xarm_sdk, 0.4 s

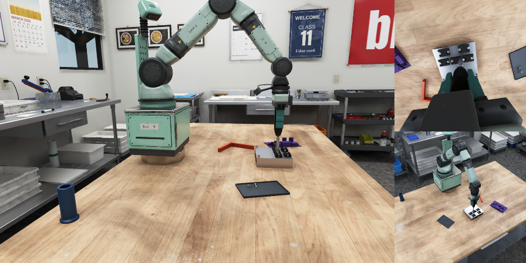R 494 8 166, 0 1 -100, 5 -100 -1, 33. Camera 391 -1065 372, -21 95 -22, 98 21 -2
arm.set_servo_cartesian([493.6, 8.5, 165.8, -179.6, -0.3, 2.9])
arm.set_gripper_position(300)

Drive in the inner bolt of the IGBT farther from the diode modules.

arm.set_servo_cartesian([492.8, 6.5, 170.8, -179.9, -0.2, 2.8])
arm.set_gripper_position(1)
